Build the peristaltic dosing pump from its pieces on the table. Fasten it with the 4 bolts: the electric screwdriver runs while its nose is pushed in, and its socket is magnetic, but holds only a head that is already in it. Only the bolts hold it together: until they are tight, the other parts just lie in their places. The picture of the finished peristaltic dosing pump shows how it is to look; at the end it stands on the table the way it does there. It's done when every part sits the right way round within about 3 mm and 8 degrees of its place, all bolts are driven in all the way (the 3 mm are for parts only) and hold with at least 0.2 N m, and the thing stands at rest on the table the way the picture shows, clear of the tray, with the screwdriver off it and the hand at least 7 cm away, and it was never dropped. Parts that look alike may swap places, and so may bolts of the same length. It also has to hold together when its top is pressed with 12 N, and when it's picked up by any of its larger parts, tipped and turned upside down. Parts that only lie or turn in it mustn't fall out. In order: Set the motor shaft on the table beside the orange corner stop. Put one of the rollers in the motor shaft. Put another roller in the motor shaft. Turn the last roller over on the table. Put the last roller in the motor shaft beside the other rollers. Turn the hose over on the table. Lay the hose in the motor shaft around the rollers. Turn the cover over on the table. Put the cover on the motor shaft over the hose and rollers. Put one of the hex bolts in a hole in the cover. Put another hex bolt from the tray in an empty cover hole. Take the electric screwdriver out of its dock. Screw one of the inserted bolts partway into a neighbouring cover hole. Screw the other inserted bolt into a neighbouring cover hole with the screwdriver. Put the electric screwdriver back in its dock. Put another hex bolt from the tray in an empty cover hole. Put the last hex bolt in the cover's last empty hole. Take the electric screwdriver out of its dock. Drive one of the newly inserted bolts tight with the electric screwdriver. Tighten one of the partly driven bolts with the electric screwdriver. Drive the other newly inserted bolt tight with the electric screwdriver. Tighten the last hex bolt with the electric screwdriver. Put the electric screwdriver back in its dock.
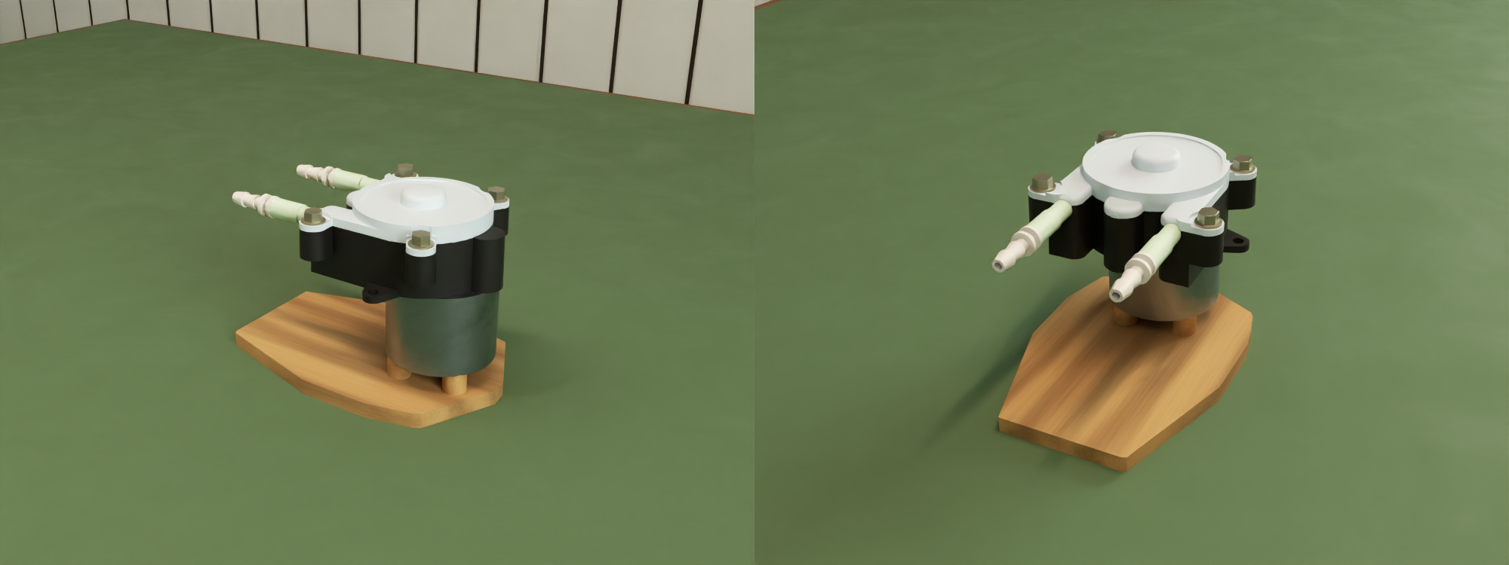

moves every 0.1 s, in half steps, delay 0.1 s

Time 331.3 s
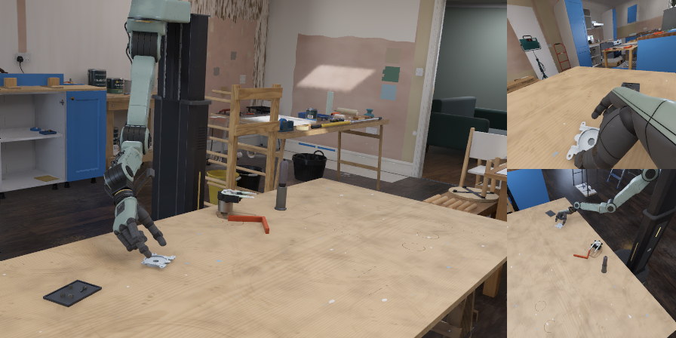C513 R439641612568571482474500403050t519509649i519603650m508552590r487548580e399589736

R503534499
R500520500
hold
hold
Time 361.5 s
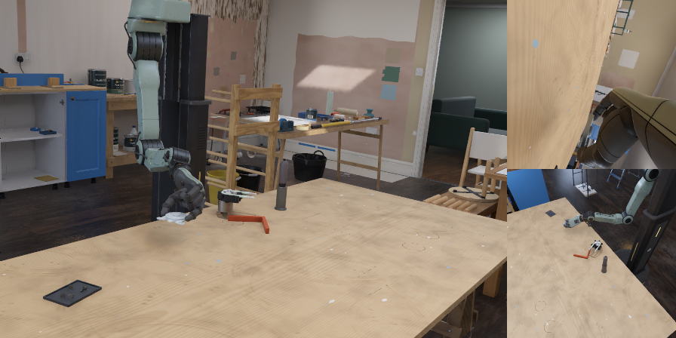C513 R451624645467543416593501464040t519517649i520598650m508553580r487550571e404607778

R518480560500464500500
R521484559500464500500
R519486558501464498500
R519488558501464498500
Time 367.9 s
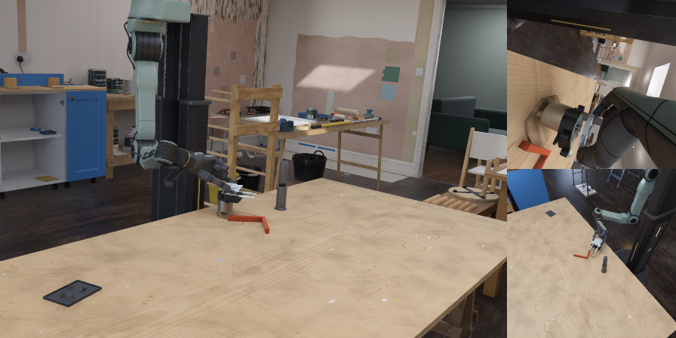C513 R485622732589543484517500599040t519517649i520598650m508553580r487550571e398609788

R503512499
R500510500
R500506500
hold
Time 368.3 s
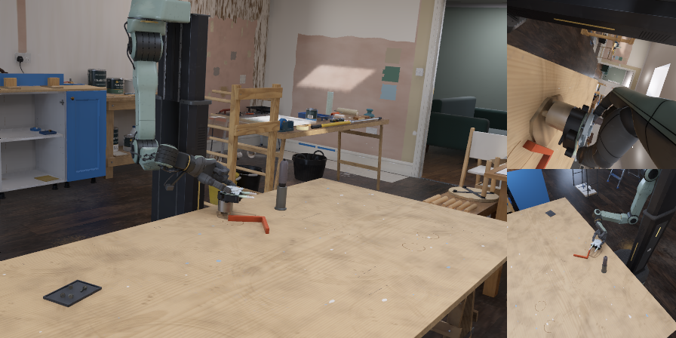C513 R485625732589542484517500599040t519517649i520598650m508553580r487550571e398609788

hold
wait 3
R499500504
R499502504
hold
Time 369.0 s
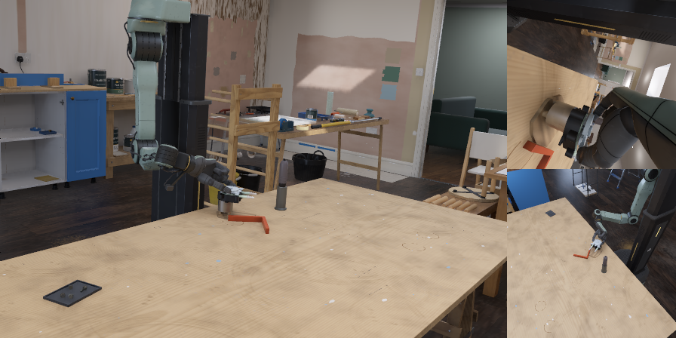C513 R485625732589542484517500599040t519517649i520598650m508553580r487550571e398609789

R501504503
R502504501
R500504500
hold
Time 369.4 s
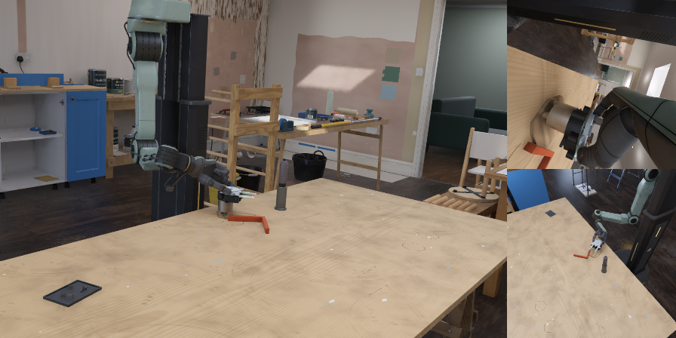C513 R485626732589542484517500599040t519517649i520598650m508553580r487550571e398609789

R500500500
hold
hold
hold
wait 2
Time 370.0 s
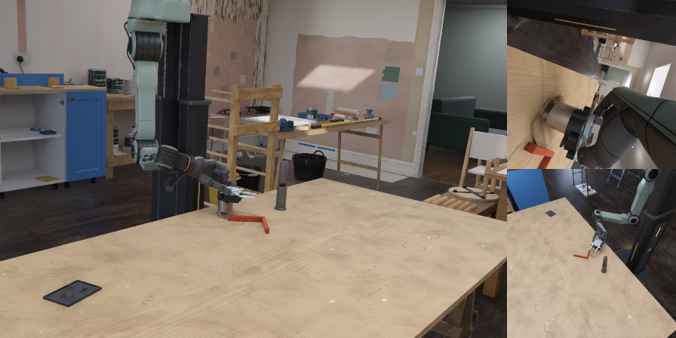C513 R485626732589542484517500599040t518517649i520598650m508553580r487550571e398609789

hold
Rt501503500i500497500
Rt499500500i500499500
Rt500499500i500501500
Rt500499500
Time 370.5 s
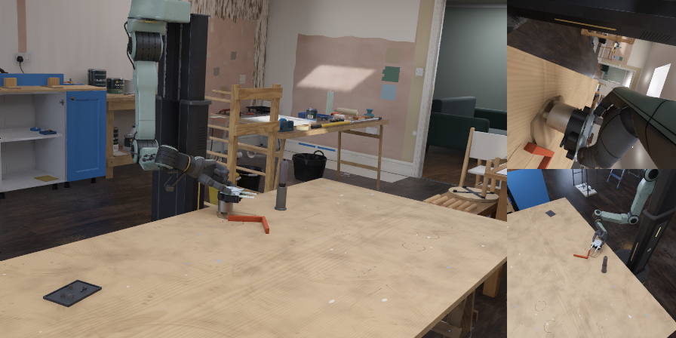C513 R485626732589542484517500599040t518516649i519598650m508553580r487550571e398609789

Rt500499500i500501500
Rt500499500i500502500
Rt500496500i500504500
Rt500497500i500503500
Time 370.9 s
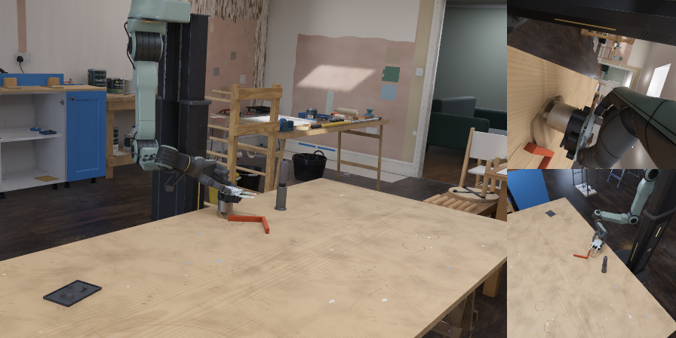C513 R485626732589542484517500599043t518515649i519599650m508553580r487550571e398609789

Rt501497500i500501500m500499503r500499503
Rt501498500m500499506r500499506
Rm500500507r500499506
Rm500500506r500500505
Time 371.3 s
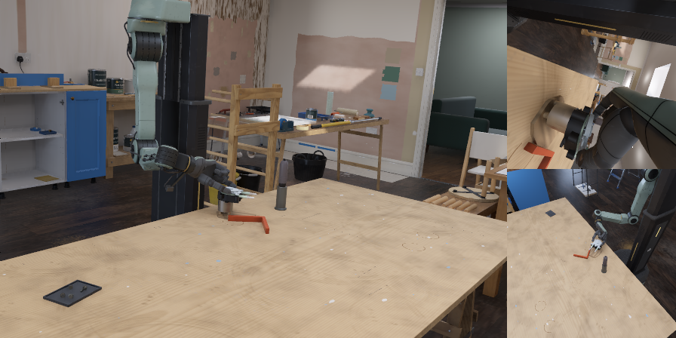C513 R485626732589542484517500599047t519511649i519602650m508552583r487549574e398609789

Rr500500503
hold
hold
R500494500t501501500i500499500m500500501r500500501
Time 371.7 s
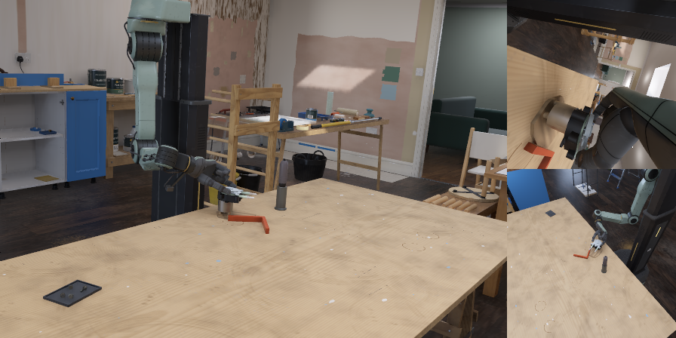C513 R485626732589542484517500599047t519511649i519602650m508552589r487549579e398609789

R500478500t501505500i501495500m500500499r500500499
R500472500t501511500i501489500m500500497r500500497
R500482500t501521498i502479498m500500496
R500492500501498498500t501522497i502479497m500500496r500500496
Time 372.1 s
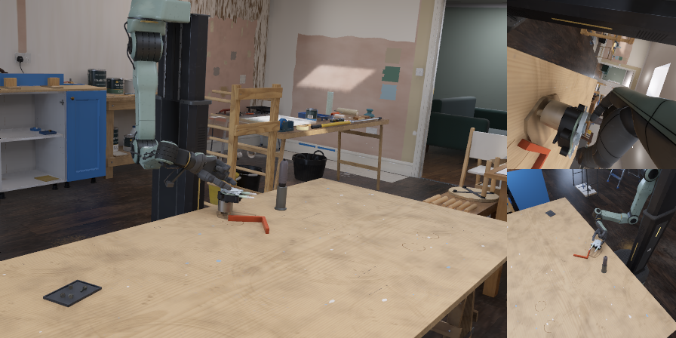C513 R485622732589542484517501598037t520518649i520594650m508552587r487549577e398609788

Rt502528494i503474494m500500496r500500497
R498500499t501518496i501484496m500500496r500500497
Rt501516496i501486496m500500496r500500497
Rt498484505i497516505m500500507r500500506
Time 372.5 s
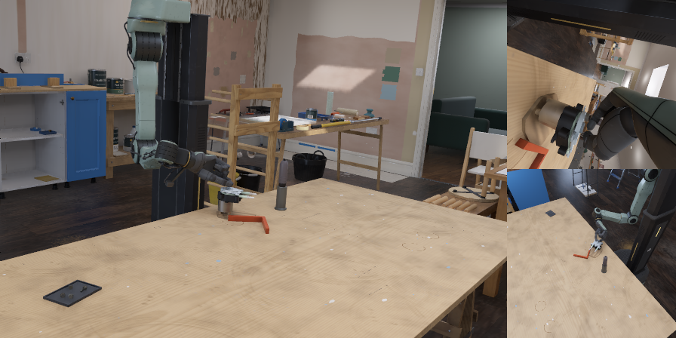C513 R485621732590542485516500599000t521546644i523567645m508552582r487549574e399609788

Rt498481505
hold
Ri499505501
hold
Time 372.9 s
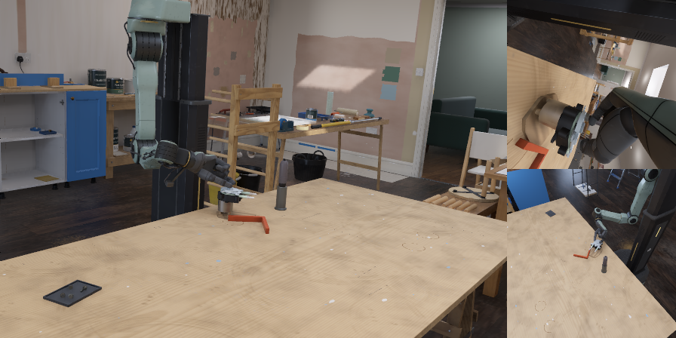C513 R485621732590542485516500599019t519530648i520583650m508552589r487549580e398609788

hold
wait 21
R500504500
R500506500
R498506499
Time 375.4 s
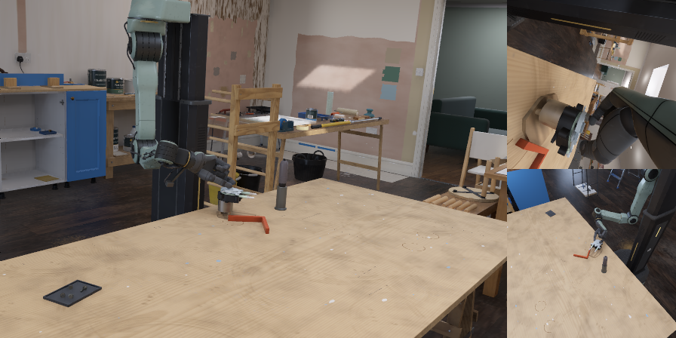C513 R485621732590542485517500599021t519529648i520584650m508552590r487549580e398609788

hold
hold
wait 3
R500502500
hold
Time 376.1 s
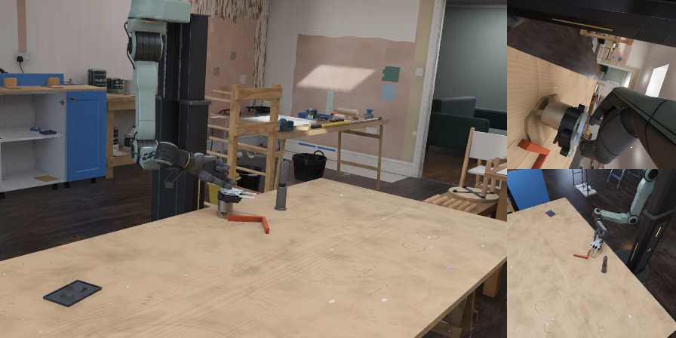C513 R485622732590542485516500599021t519529648i520584650m508552590r487549580e398609788

R502504501
hold
R499504502
R499504502
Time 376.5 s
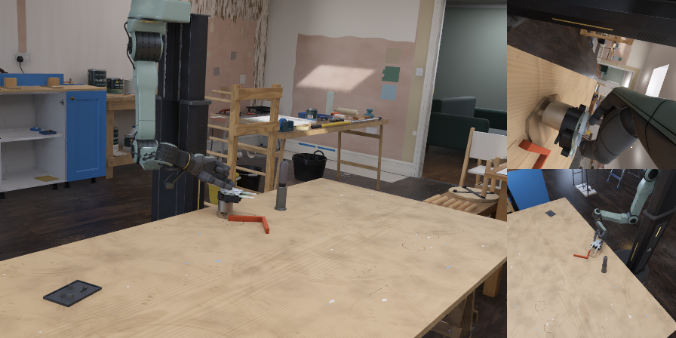C513 R485623732590542485516500599021t519529648i520584650m508552590r487549580e398609788

R500504500
R500504500
R499504502
R499504502
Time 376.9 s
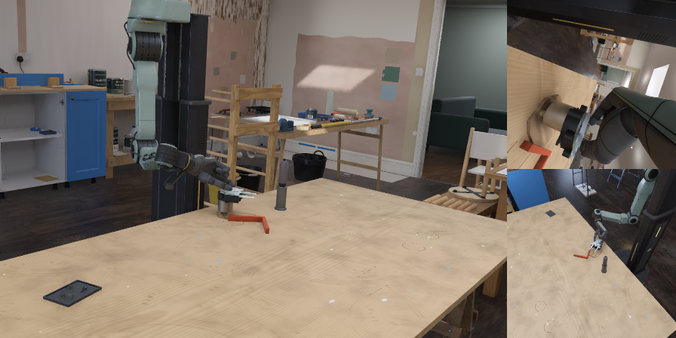C513 R485624732590542485516500599021t519529648i520584650m508552590r487549580e398609788

R500500500
hold
Rt502500501
R500500500
hold
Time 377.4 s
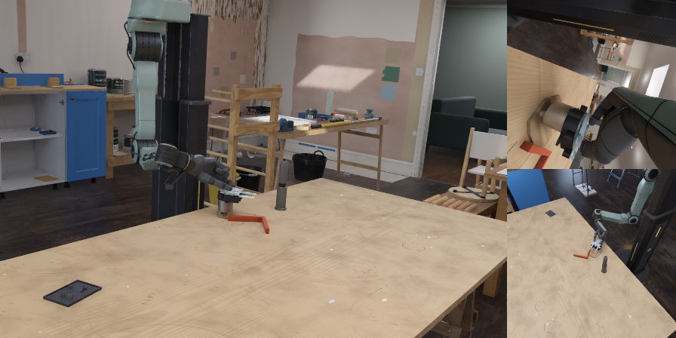C513 R485624732590542485517500599021t518529649i520584650m508552590r487549580e398609789

Rt502500500
hold
hold
R497500501t502500500
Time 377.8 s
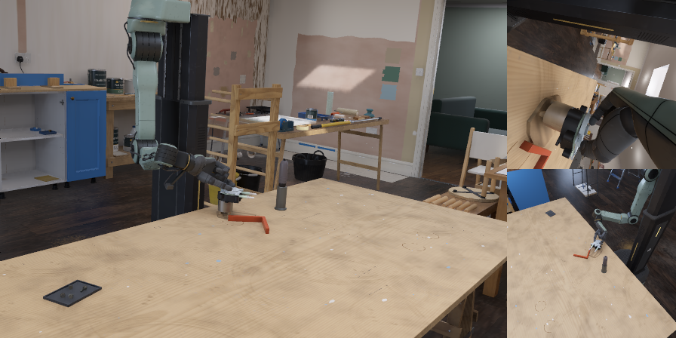C513 R485624732590542485517500599021t519529649i520584650m508552590r487549580e398609789

R498500499
R499502497
hold
R501500498
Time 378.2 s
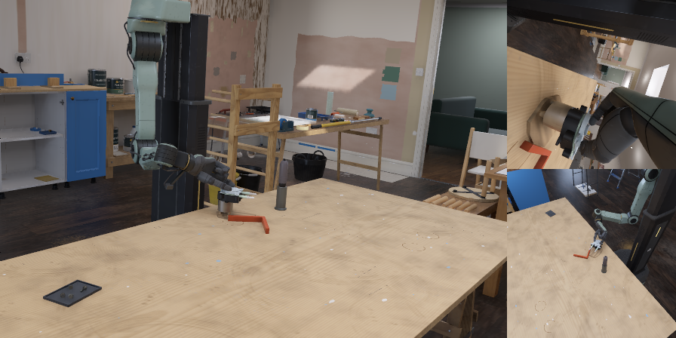C513 R485624732590542485516500599021t519529649i520584650m508552590r487549580e398609788

R503500499
R504502500
R504502501t502500499
R501500503
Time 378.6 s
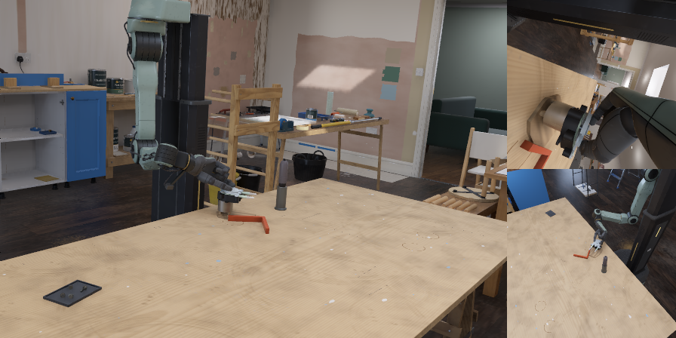C513 R485624732590542485517500599021t520529649i520584650m508552590r487549580e398609788

R501500503
R500502504
R499500504t501501500
R497500503
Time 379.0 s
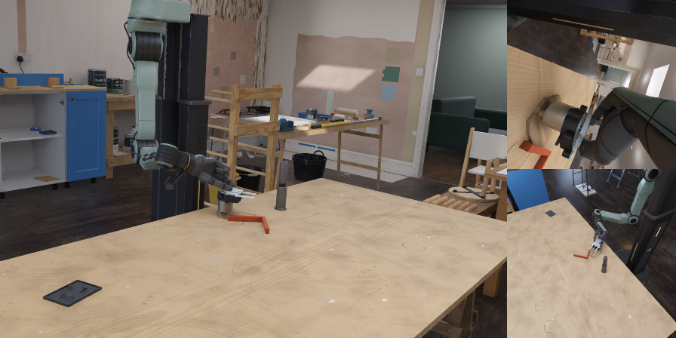C513 R485624732590542485517500599021t520528648i520583650m508552590r487549580e398609789

Rt500501500i500498499
R498502499t500505500i501494499m500500498r500500498
R496502499t500508499i501491498m500499496r500500496
R499498497t500509499i501491499
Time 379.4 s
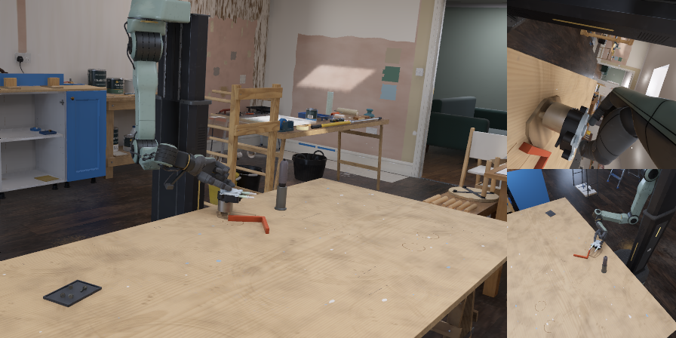C513 R485624733590542485516500599019t520529648i520581649m508552589r487549580e398609789

R501498498t499497501i499505501m499500502r500500502
R503500499m500500503
hold
Rt500497500m500501501
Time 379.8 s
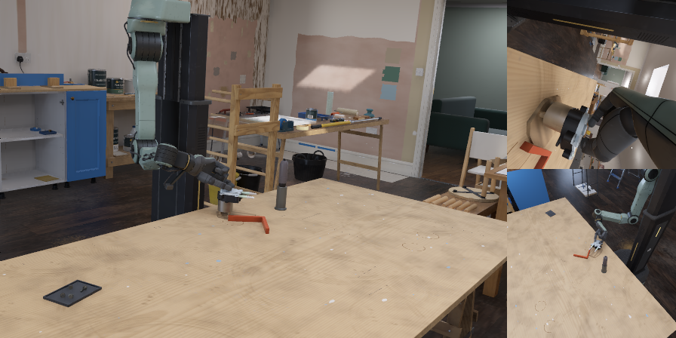C513 R485624732590542485516500599016t519531649i520580650m508552589r487549579e398609789

R500500500
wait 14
R500502500
R500504500
R500506500
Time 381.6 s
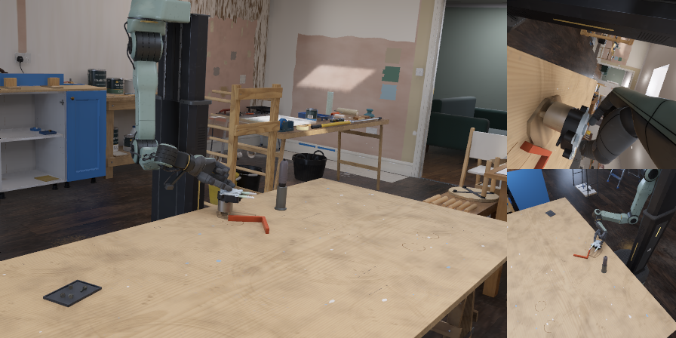C513 R485624732590542485516500599020t519529649i520583650m508553589r487549580e398609789

R500506500
R500504500
R500506500
hold
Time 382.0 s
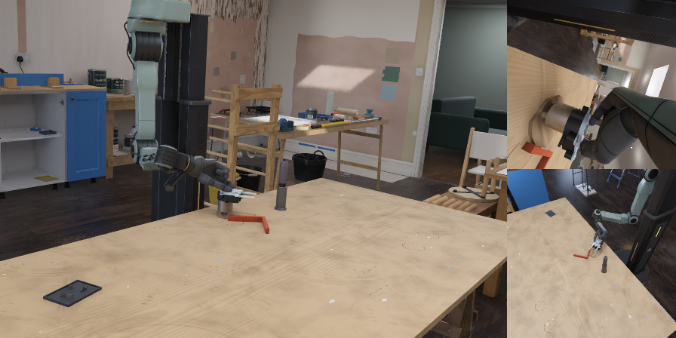C513 R485625732590541485516500599021t519529649i520583650m508553589r487549580e398609789

hold
Rt501500500
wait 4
Ri500501500
hold
Rt502500500
hold
hold
Rt502500501
hold
hold
hold
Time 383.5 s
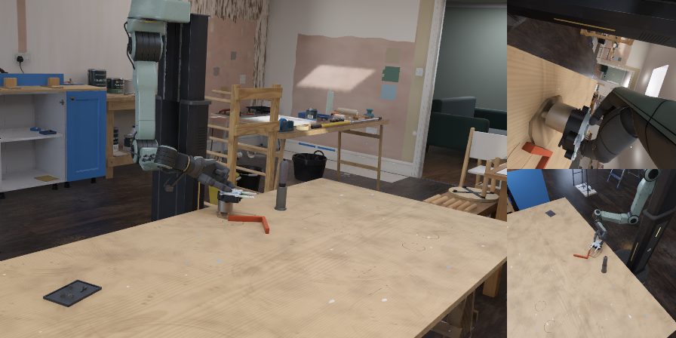C513 R485625732590541485517500599021t519529649i520584650m508553590r487549580e398609789

hold
Rt501499500
hold
hold
hold
Ri500500501
Rt501499499
hold
hold
hold
Ri500501499
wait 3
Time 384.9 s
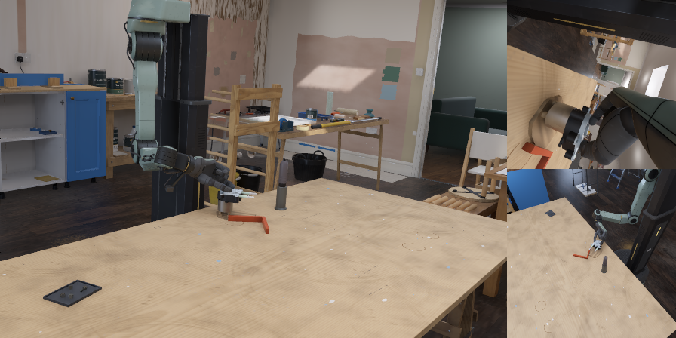C513 R485625732590541485517500599021t519528648i520584650m508553590r487549580e398609789

Rt501500501
hold
hold
Rt502500501
hold
hold
Ri500500501
hold
Ri500499501
Rt501500499
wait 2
Ri500500499
hold
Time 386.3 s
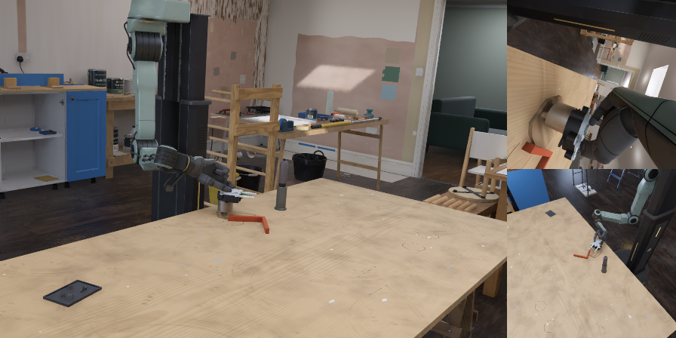C513 R485625732590541485516500599021t519528648i520583651m508553590r487549580e398609789

hold
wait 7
R500502500t501501501
R499492502
R499480502
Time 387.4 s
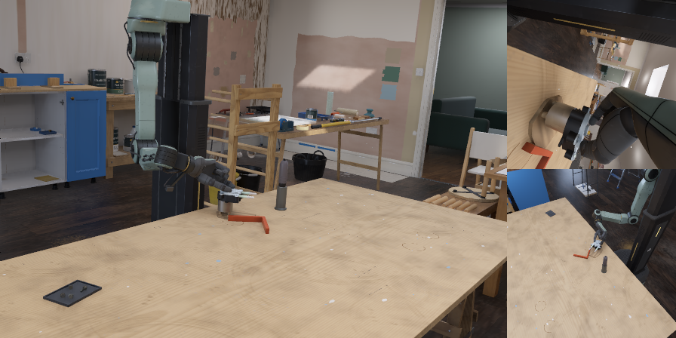C513 R485625732590542485517500599021t520528649i520584650m508553590r487549580e398609789

R500470500
R501472498t500500499
R501484498t499499499
hold
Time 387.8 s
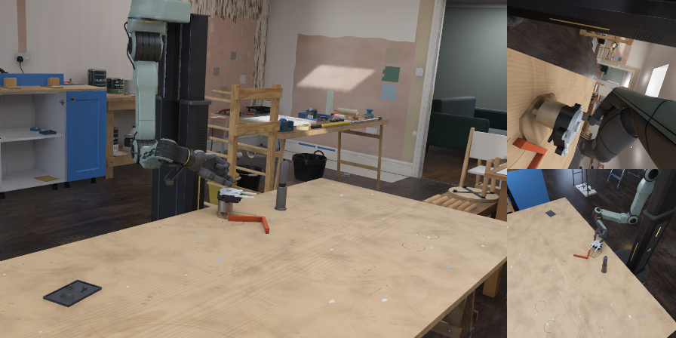C513 R485619732590542485517500599020t520529649i520583650m508553590r487549580e398609788

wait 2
Ri500501500
Rt500495502i499507502
Rt500482503i499520503
Rt500470501i499533500
Rt501469498i501533496
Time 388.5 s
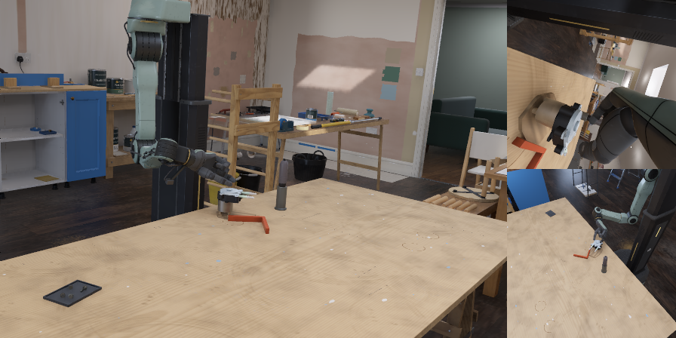C513 R485619732590542485517500599031t519522650i519592652m508553590r487549580e399609788

Rt500475497
Rt500486497
hold
hold
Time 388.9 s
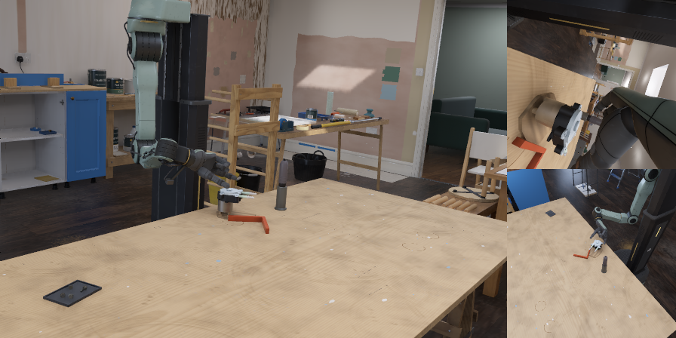C513 R485619732590542485517500599080t519489648i520624648m508553590r487549580e399609788

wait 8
Rt500504501i499496501
R496498492504504501500t500509501i499489502
R492498482508508501500t500512501i499486502
R488498470513514500500t500512501i500486501
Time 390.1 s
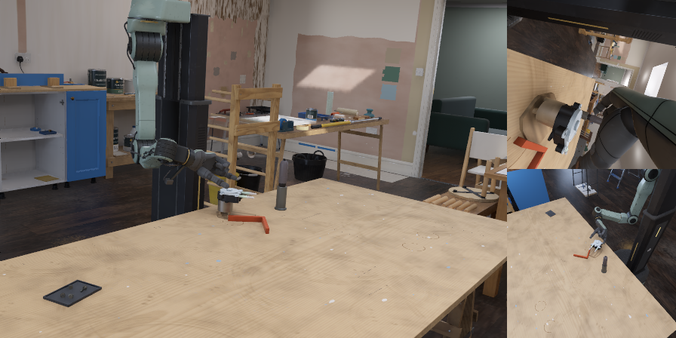C513 R484619731589543484519498598073t519493648i519617650m508553590r487549580e399609788

R487496461519520501500t500511500i500488500
R484496456523524502500t500511500i500489497
R482498451523526502500t500510497i500490491
R481500448523526500500t501511491i502490486
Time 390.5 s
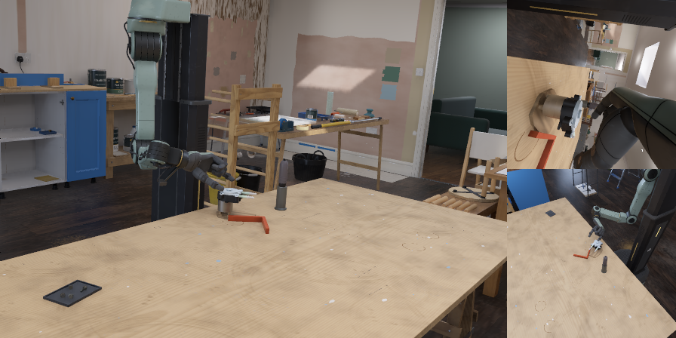C513 R481618722586546477534484593050t519507649i519601648m508553590r487549580e398609786

R481502448525526501500t502511484i503491484
R479502447525526503500t502510483i502491489
R479500447523526502500t501508488i501491494
R481500448523526502500t500508495i501490499
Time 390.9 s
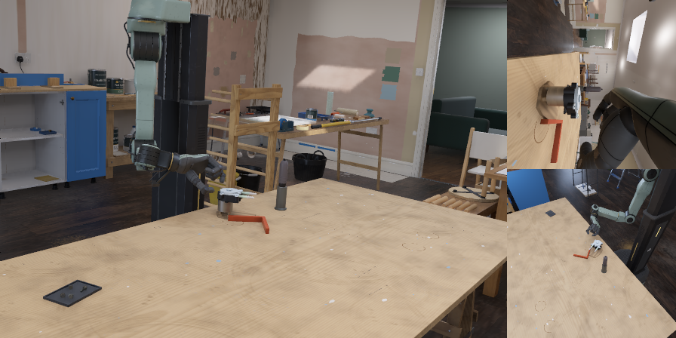C513 R476619709580552470551468580030t522522632i522588631m508553590r487549580e398609783

R481502448525528503500t500509499i501490500
R479502447523528502500t500508499i501490500
R479504447523526502500i501490500
R480504446523526502500t501505500i501495500
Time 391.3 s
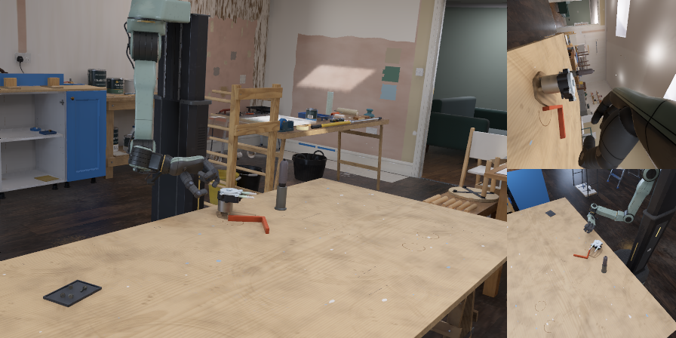C513 R471620698572560465566455561014t522532629i524576631m508553590r487549580e398608780

R481504448523526502500t501507500i501496500
R481504448523528502500t500509500i500498500
R481504448525528503500t500499499i500497499
R480506450525526501500t500503497i501492496m500500497r500500497
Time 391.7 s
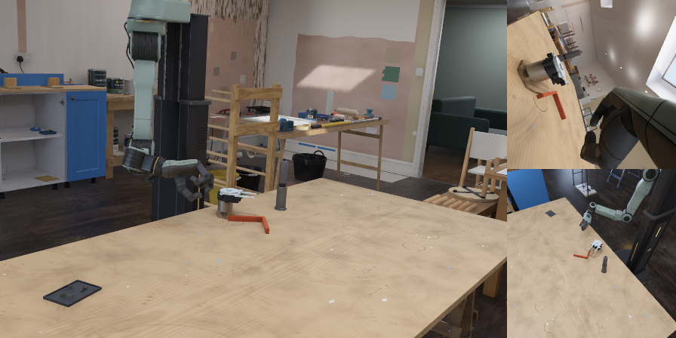C513 R467621686564567464576447537003t522540629i524570631m508553590r487549580e397607776

R479506447523526502500t501508495i502487493m500499496r500500496
R479506447523526502500t502514494i503486492
R479508447523528502500t502512496i502491496m500500496r500500497
R480508446523528502500t499498504i498510505m500500503r500500503
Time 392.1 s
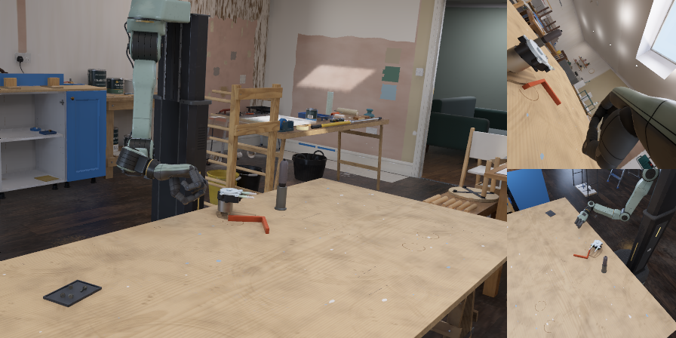C513 R462623674557575466582443511000t523545625i526560625m508552586r487549576e397606771

R482508446525526503500m500501504
R482508446525526503500
R480506446523526502500
R479508447523526502500m500500501
